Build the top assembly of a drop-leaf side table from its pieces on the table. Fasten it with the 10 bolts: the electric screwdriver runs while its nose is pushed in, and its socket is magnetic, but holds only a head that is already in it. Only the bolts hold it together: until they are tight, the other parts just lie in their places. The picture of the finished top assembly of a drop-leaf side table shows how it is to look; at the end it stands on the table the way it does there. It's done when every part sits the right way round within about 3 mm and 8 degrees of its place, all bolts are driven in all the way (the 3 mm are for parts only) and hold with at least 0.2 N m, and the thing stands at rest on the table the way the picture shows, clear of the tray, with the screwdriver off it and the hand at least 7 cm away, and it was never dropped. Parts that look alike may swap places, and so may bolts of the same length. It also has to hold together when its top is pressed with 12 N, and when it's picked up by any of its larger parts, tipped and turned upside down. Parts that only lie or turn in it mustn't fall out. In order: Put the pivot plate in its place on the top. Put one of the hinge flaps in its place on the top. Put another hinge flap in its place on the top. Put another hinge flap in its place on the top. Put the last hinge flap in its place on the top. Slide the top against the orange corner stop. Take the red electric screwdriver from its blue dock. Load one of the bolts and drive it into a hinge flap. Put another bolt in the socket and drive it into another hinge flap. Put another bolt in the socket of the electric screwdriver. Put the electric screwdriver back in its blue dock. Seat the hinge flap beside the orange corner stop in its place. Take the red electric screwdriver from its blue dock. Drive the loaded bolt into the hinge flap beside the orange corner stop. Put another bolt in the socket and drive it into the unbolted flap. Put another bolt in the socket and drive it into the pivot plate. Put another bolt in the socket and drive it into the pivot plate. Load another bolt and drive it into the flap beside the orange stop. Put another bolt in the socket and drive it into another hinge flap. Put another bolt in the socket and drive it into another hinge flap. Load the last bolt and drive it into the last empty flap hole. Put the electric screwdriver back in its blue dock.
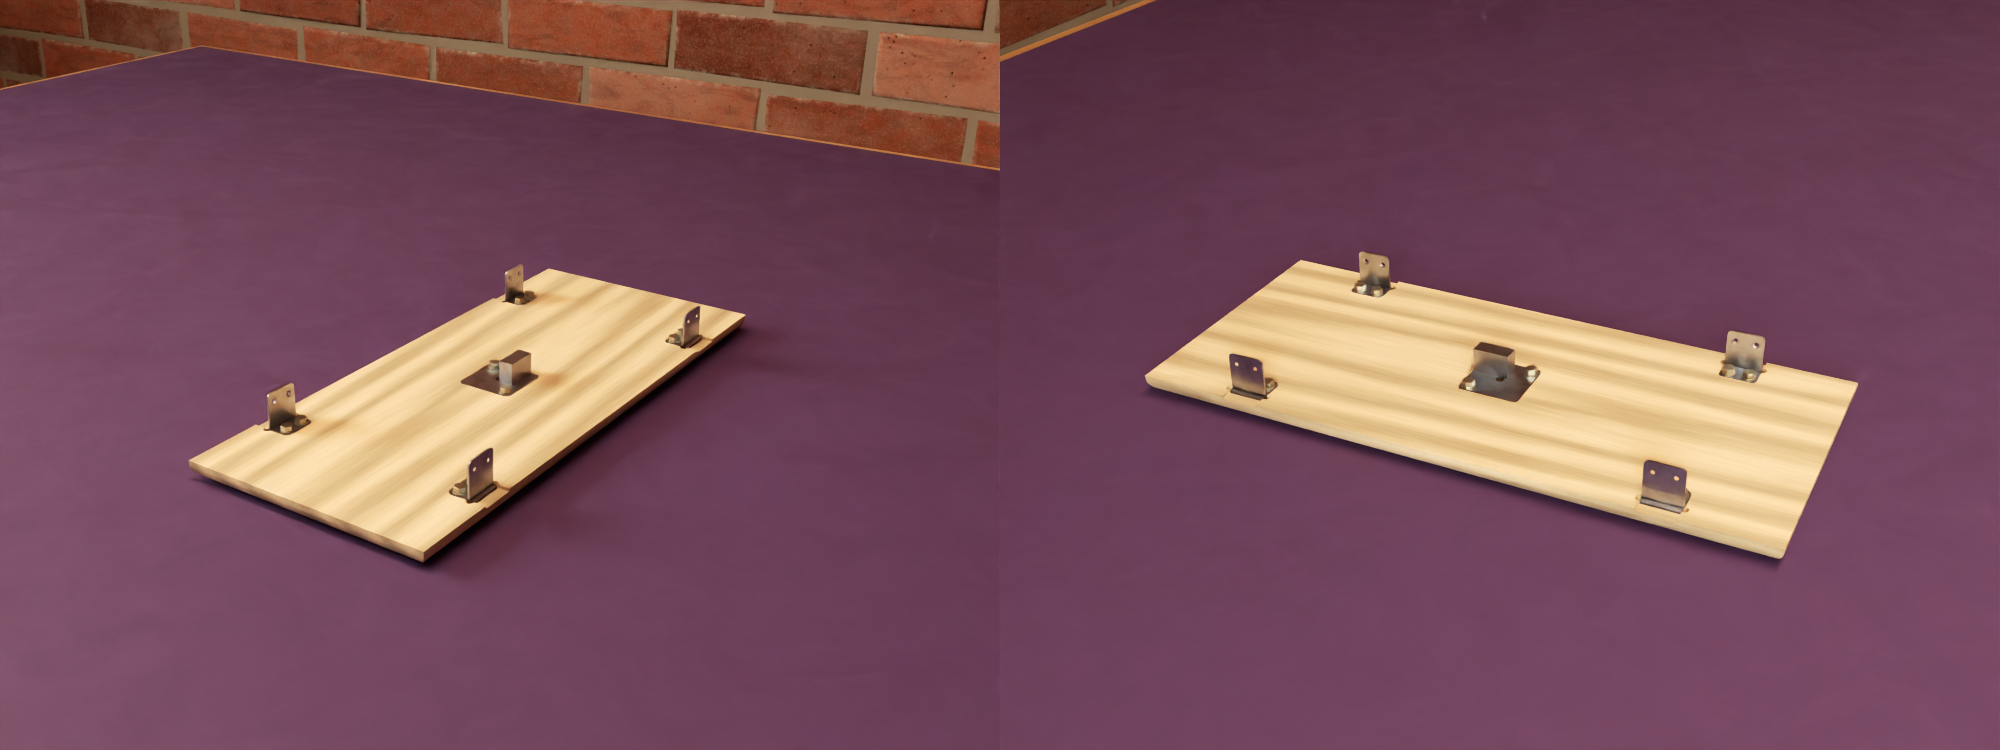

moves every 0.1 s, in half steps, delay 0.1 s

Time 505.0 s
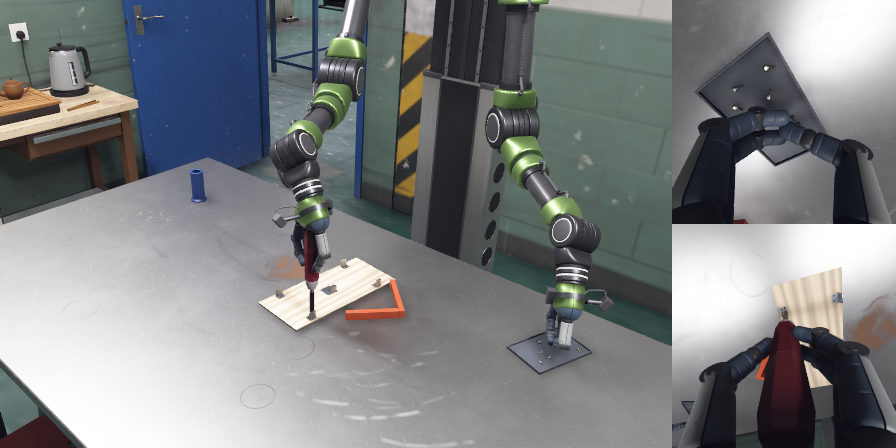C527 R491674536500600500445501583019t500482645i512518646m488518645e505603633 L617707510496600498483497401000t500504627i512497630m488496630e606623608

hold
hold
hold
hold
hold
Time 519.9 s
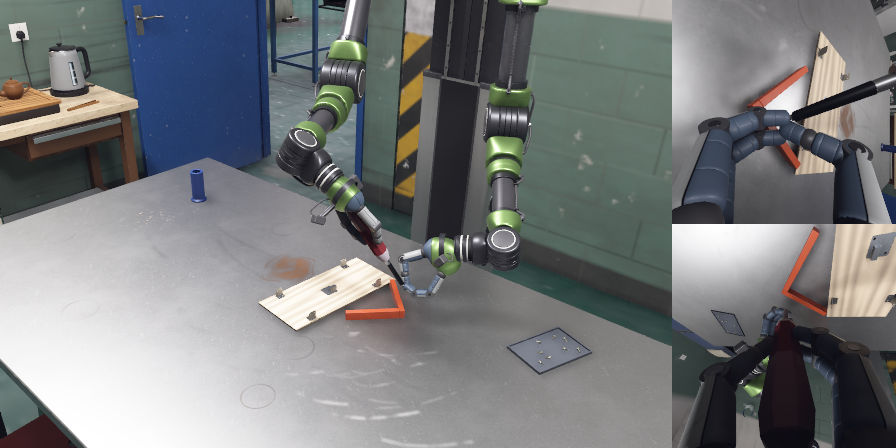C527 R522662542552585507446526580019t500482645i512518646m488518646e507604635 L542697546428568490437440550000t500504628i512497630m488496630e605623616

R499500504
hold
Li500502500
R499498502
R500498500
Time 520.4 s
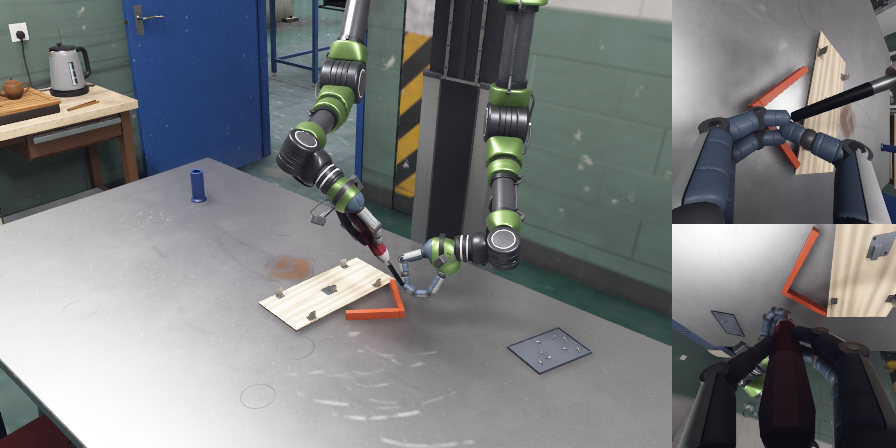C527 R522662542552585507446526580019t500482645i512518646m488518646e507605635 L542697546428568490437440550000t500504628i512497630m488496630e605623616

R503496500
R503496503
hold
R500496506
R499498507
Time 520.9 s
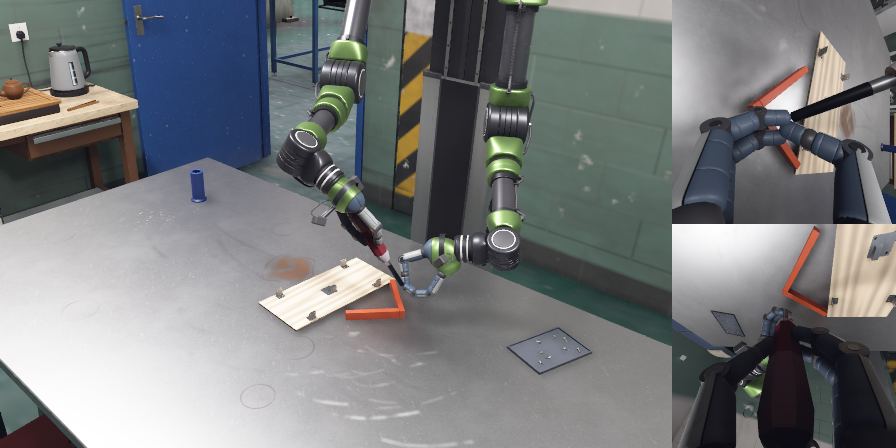C527 R522662542552585507446526580019t500482645i512518646m488518646e507604634 L542697546428568490437440550000t500504628i512497630m488496630e605623616

hold
R496500505
R497500500
R498498499
hold
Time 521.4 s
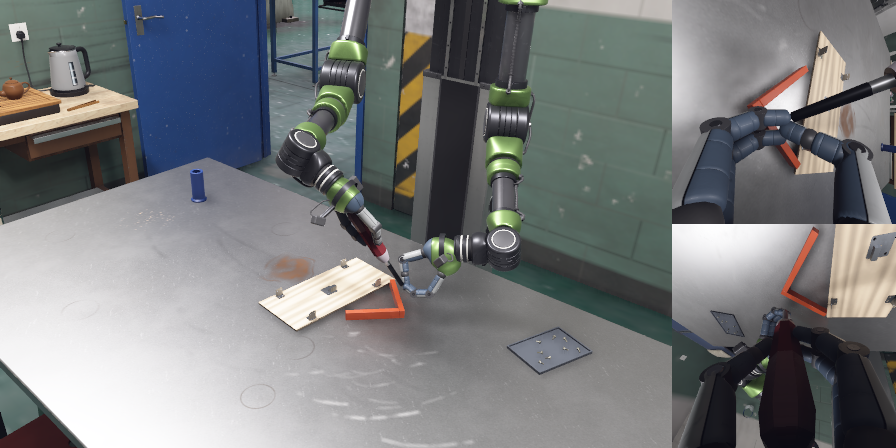C527 R522663542552585507446526580019t500482645i512518646m488518646e507605635 L542697547428568490437440550000t500504628i512497630m488496630e605623616

R503496503
hold
hold
hold
hold
hold
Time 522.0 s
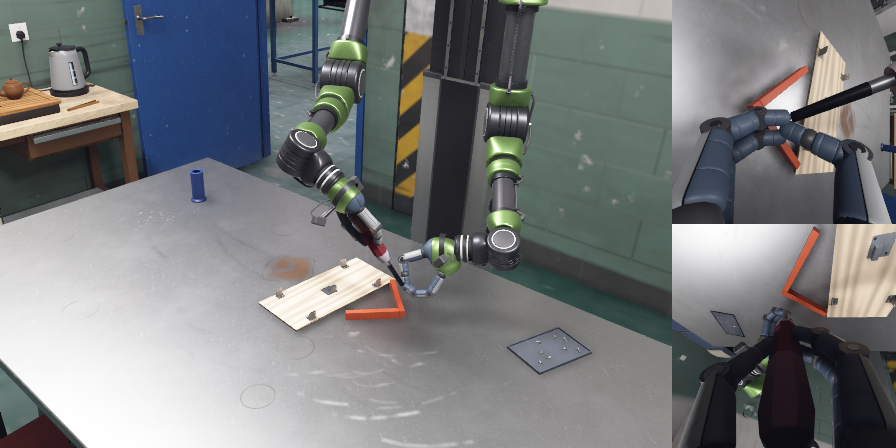C527 R522663542552585507446526580019t500482645i512518646m488518646e507604634 L542697546428568490437440549000t500504628i512497630m488496630e605623616

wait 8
L500500503
L503502503
L505504504
L507508504
L507510504
L507512504i500501499
Lt500499500i500500499
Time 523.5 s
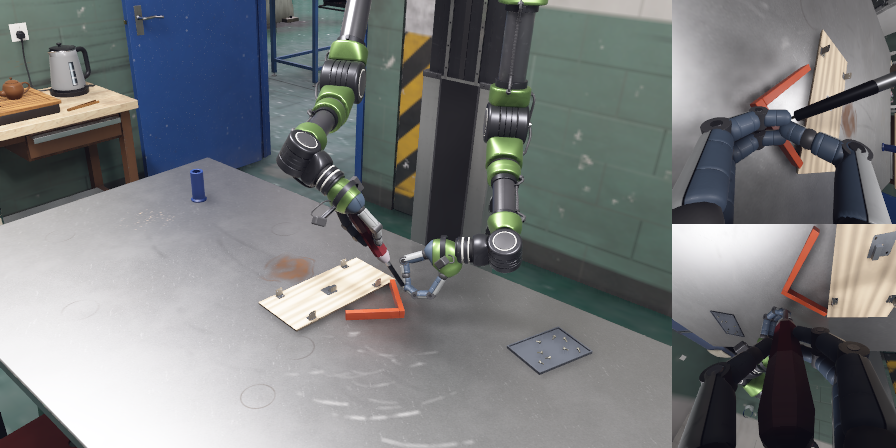C527 R522663542552585507446526580019t500482645i512518646m488518646e507604635 L543698547428568490437440550000t500504628i512498630m488496630e605623615

hold
hold
Lt500498499i500501500
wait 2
Li500499500m500502499
hold
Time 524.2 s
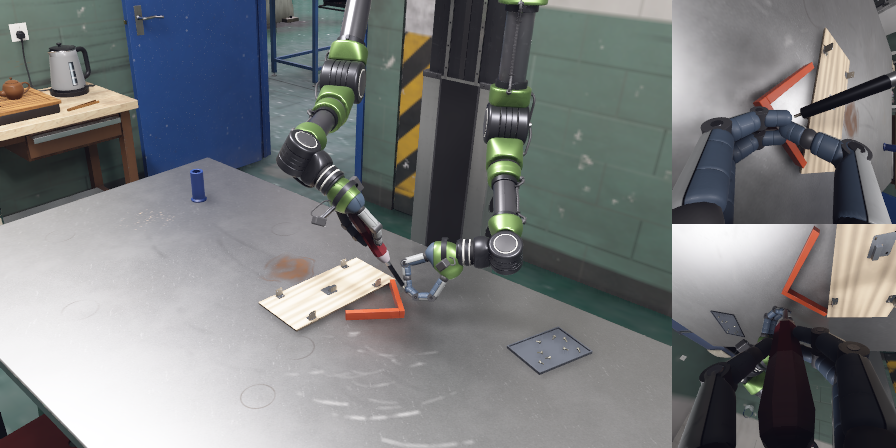C527 R522663542552585507446526580019t500482645i512518646m488518646e507604635 L543700547428568490437440550000t500504628i512499630m488496630e604623615

hold
Li500501500
hold
hold
hold
Lt500499500i500499500
hold
hold
Lm500502499
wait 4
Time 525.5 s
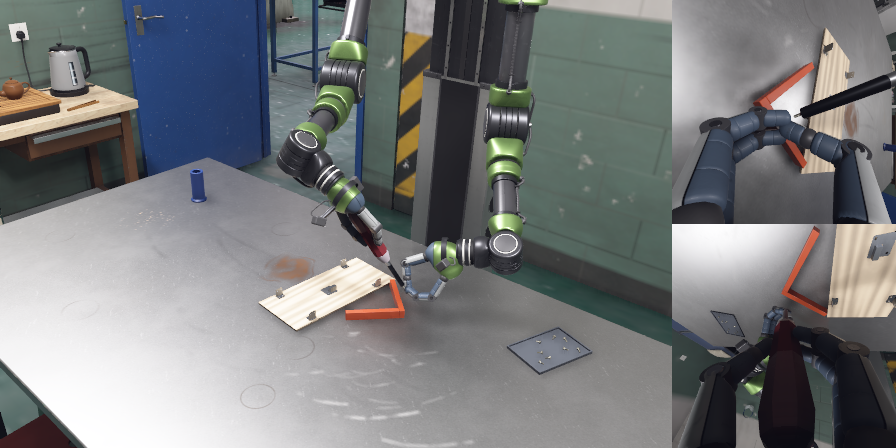C527 R522663542552585507446526580019t500482645i512518646m488518646e507604635 L543700547428568490437440550000t500504629i512498630m488496630e604623615

hold
hold
hold
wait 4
R496492505 L504500501496502499500t500501500i500499500m500500499
R490486505 L510504498491508495500t500506501i500494501m500495500
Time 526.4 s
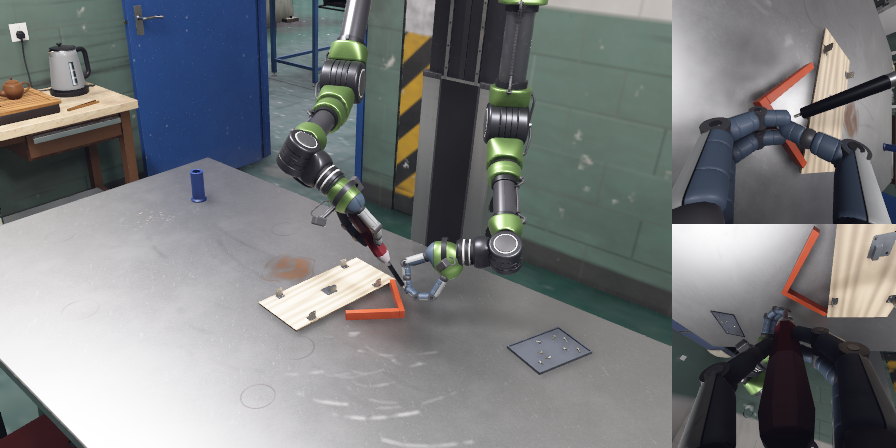C527 R522663542552585507446526580019t500482645i512518646m488518646e507604635 L543700547428568490437440550000t500504629i512498630m488496630e605623615

R475484510500504506500 L521504491481518492500t500510501i500490501m500491500
R459484515501508511500 L530506486470532485500t500509501i500490501m500491501
R434486522500512521500 L541504480459546481500t500506500m500494500
R412490530499516528500 L550502472448560474500m500497500
R395494534500520534500 L556500469442568472500
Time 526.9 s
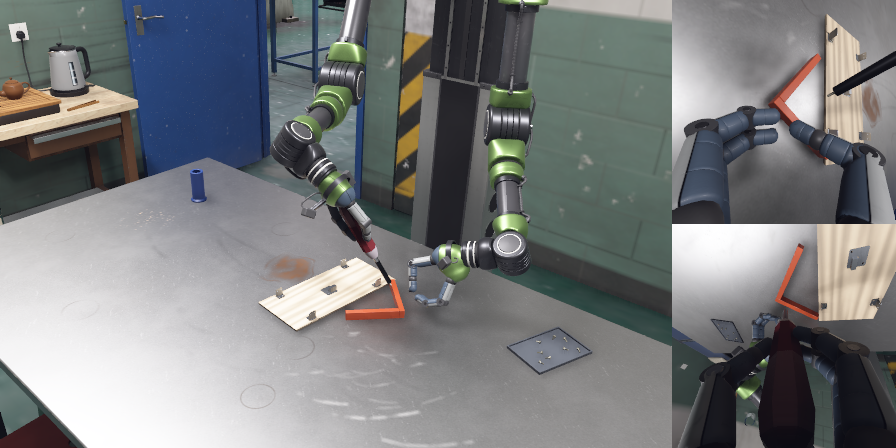C527 R515661544547588505448522582019t500482645i512518646m488518646e506606637 L548701544431572490444456570010t500514630i512487631m488487631e604623612

R387498537502524538500 L557500464439574469500
R385500539502524541500 L557502467441578468500
R383500542501524543500 L560500467444580468500
R387502540502524541500 L558502468446582467500
R391504538500522540500 L560502467448584469500
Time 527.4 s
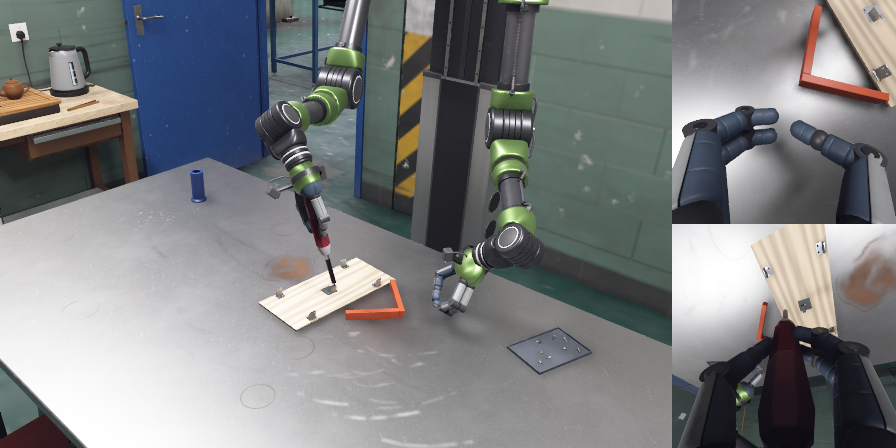C527 R492661551522598500457509590019t500482645i512518646m488518646e505611646 L560702537442581491484499599011t500515629i512486631m488486631e604623605

R406510530500520534500 L558502466451586468500
R427514524501516527500 L558502466451586468500
R452518517500510518500 L558502466453588468500
R471520509 L560502467456590468500
R486518507500502506500 L560502467461592469500
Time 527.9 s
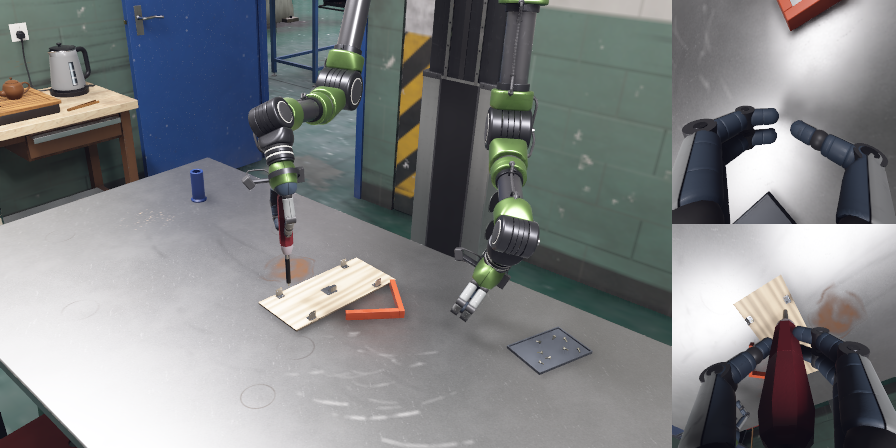C527 R475664556503600499467502594019t500482645i512518646m488518646e505614651 L572703530455589492544529585011t500515629i512486631m488486631e602622601

L560502467462592470500
L560502467465592470500
L558504468467594471500
L557504467469596471500
L555504466472596471500
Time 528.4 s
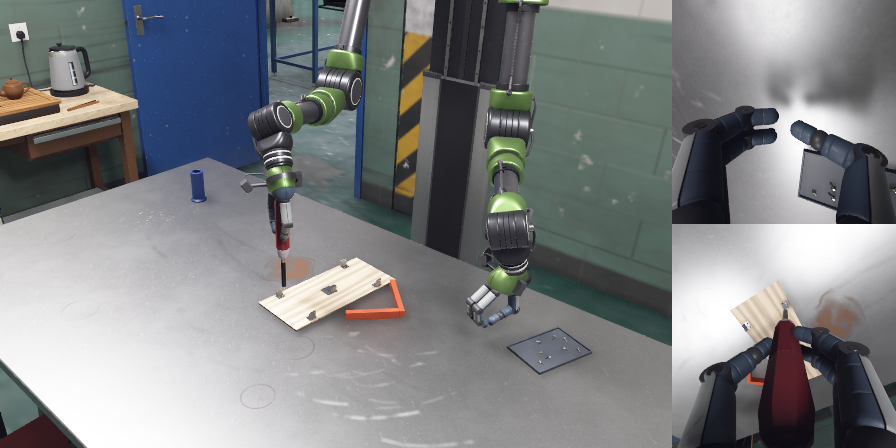C527 R474667556501600500468501595019t500482645i512518646m488518646e505614652 L584704524468595494589532533011t500515629i512486631m488486631e602622603

L555504466475598471500
L557502467478598471500
L557500467481598473500
L557500467484600473500
L557500467485598474500
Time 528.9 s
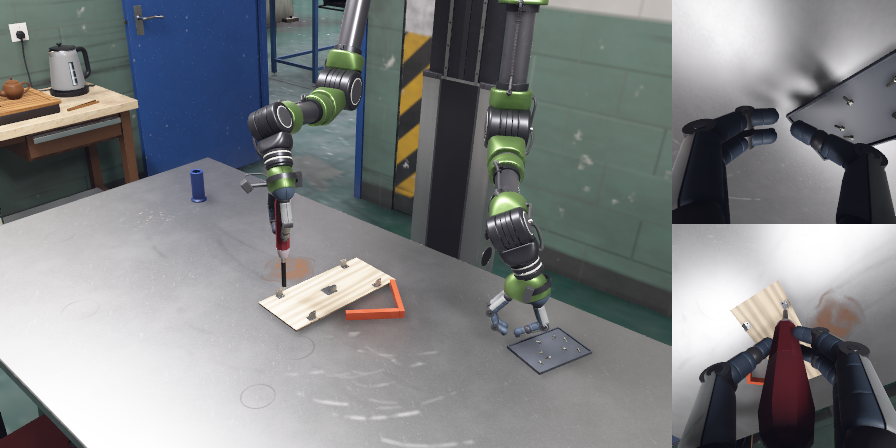C527 R474667556501600500468501595019t500482645i512518646m488518646e505614652 L595705517483598496593515466011t500515629i512486631m488486631e603623606

L556502469488596474500
L549506471490584478500
L541512477493572481500
L530516483496550486500
L518518491497532492500
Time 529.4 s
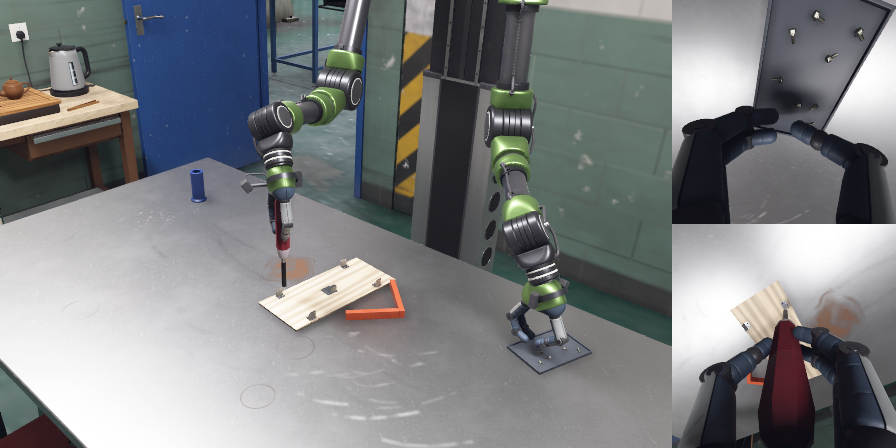C527 R474667556501600500468501595019t500482645i512518646m488518646e505614652 L606706511496600497558500419011t500515629i512486631m488486631e604623608

L511514496498516496500
L503508500498508499500
L502502501
hold
hold
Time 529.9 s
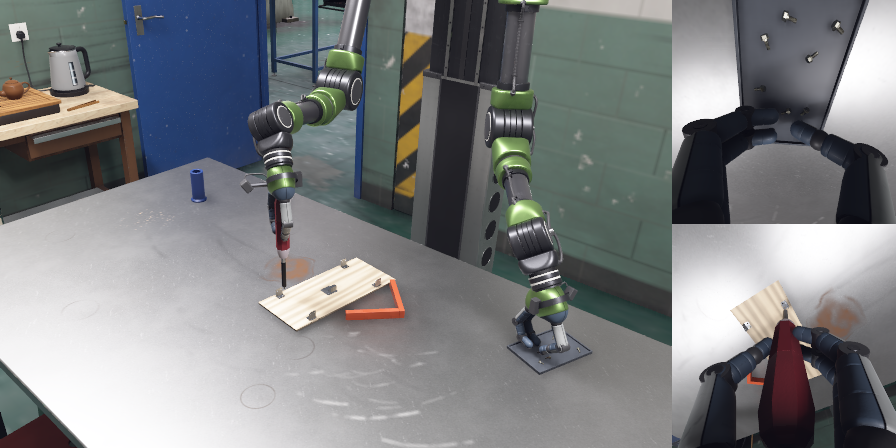C527 R474667556501600500468501595019t500482645i512518646m488518646e505614652 L608709510499600496549498413011t500515629i512486631m488486631e604623607

hold
hold
hold
hold
hold
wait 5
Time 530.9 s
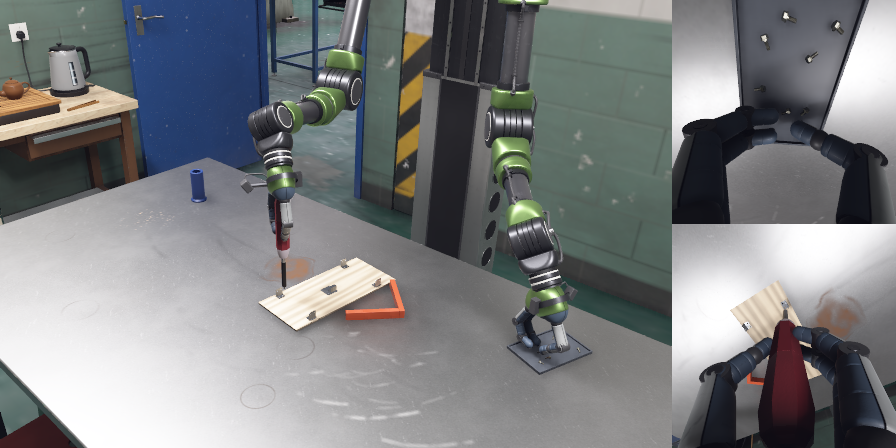C527 R474667556501600500468501595019t500482645i512518646m488518646e505614652 L608709510498600496549497413011t500515629i512486631m488486631e604623607

hold
hold
hold
hold
hold
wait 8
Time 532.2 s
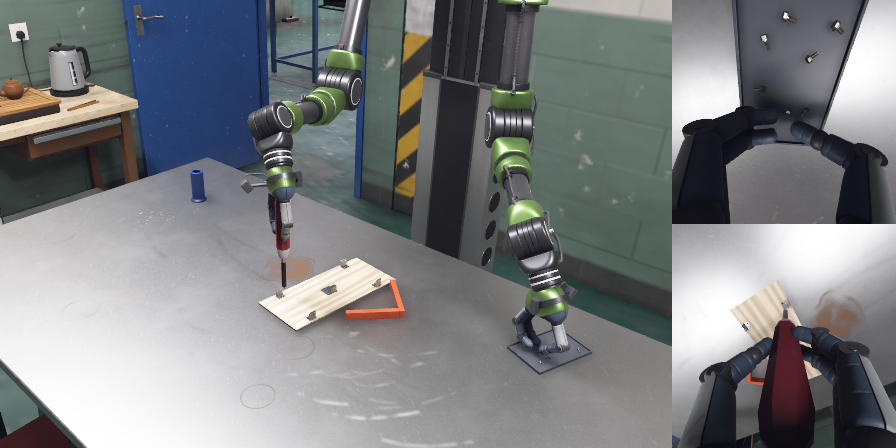C527 R474667556501600500468501595019t500482645i512518646m488518646e505614652 L608709510498600496549497413011t500515629i512486631m488486631e604623607

hold
hold
hold
hold
hold
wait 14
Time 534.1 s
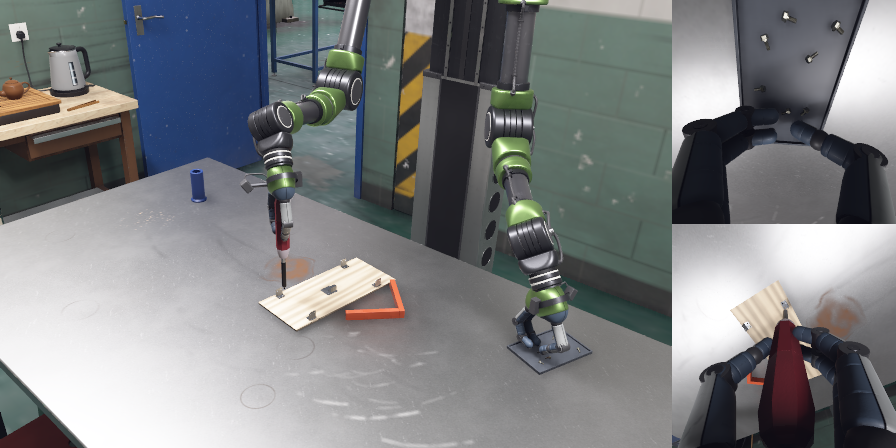C527 R474667556501600500468501595019t500482645i512518646m488518646e505614652 L608709510498600496549497413011t500515629i512486631m488486631e604623607

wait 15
R497496500 L500504503
R494498498 L499512504500502500500
R494504498 L499516504
R496510499 L499518504
R497512500 L500514503
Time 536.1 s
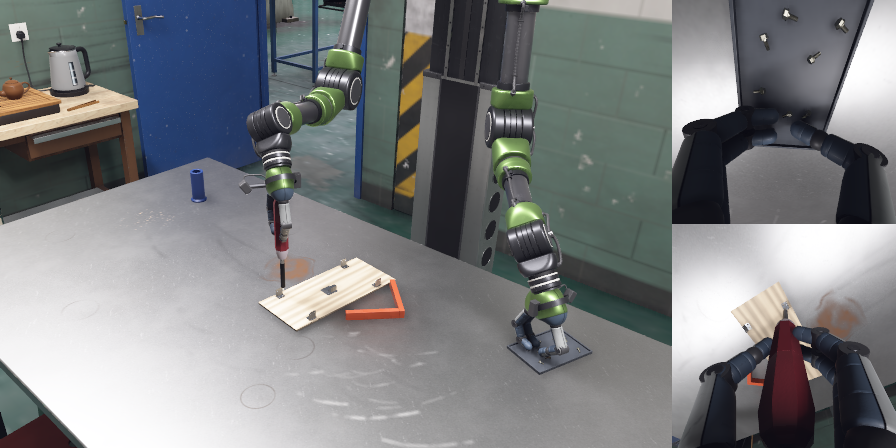C527 R474667555501600500468501595019t500482645i512518646m488518646e504614651 L608711510499600496549498413011t500515629i512486631m488486631e604623607

R499512502 L500512503
R499508502
R499506502 Lt500501501
hold
R500502500
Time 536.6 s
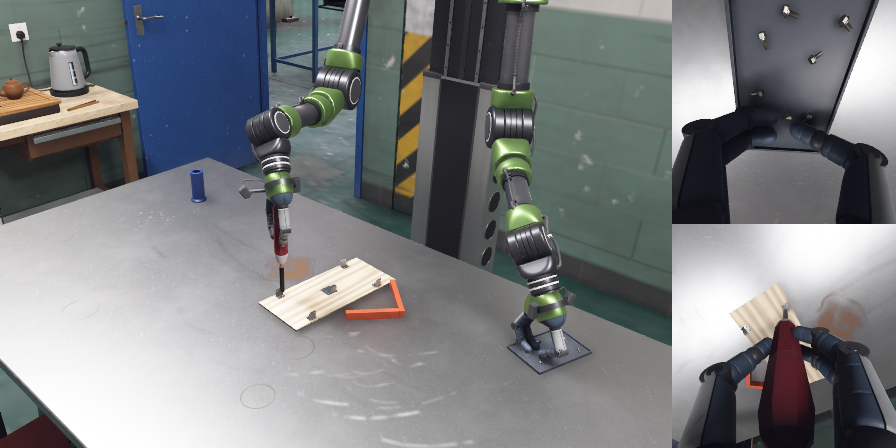C527 R473670555501600499468501595019t500482645i512518646m488518646e504613651 L608712510499600496549497413011t500514628i512487630m488486631e604623606

Lt500501502i500499501
R502498501
Lt500502502
hold
hold
Lt500503503i500499501
hold
hold
hold
Lt500504503
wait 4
Lt500505503
Lt500505504
hold
hold
Lt500505504i500499501
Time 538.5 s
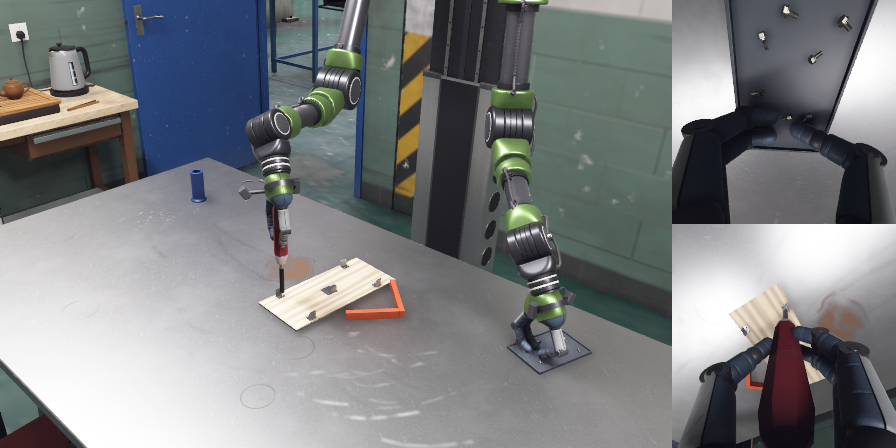C527 R473670555501600499468501595019t500482645i512518646m488518646e504613651 L607712510499600496549497413011t500514629i512486631m488486631e604623606

hold
hold
Lt500506504i500499501
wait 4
Rt500519492
hold
hold
Lt500507503i500499500
R502500501
hold
R504502501
R503500500 Lt500506504
hold
R500498500
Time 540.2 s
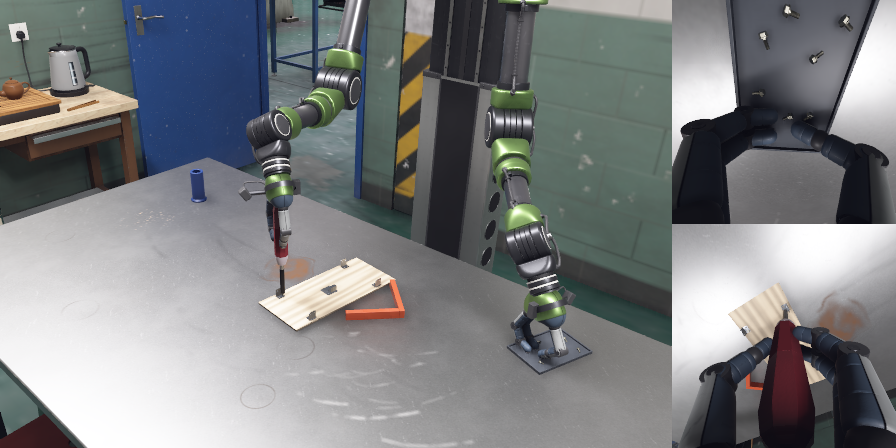C527 R473671555501600499468501595019t500482645i512518646m488518646e504613651 L607712510499600496549497413012t500516629i512486631m488486631e604623606

R501498498
R503500500 Li500500501
hold
R505500504 Lt500505504
R502498504
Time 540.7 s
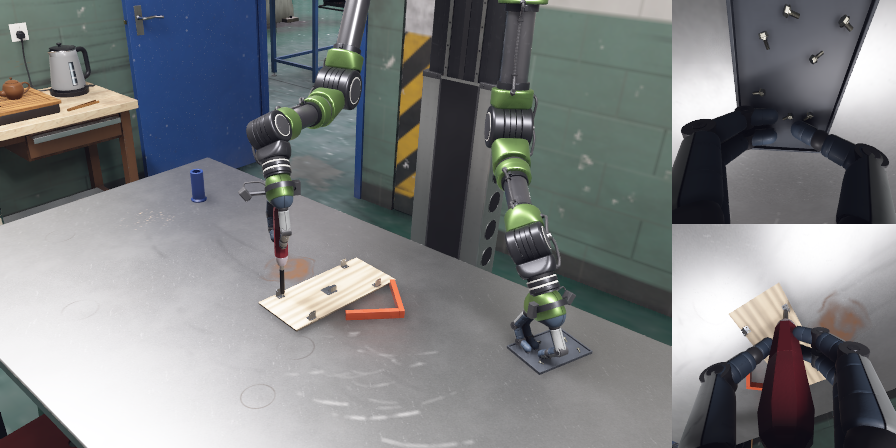C527 R473671555501600499468501595019t500482645i512518646m488518646e504613651 L607712510499600496549497413012t500516629i512486631m488486631e604623606

R500498506 Lt500505504
R497498503
R497498500
R497498497
R501498496 Li500500499
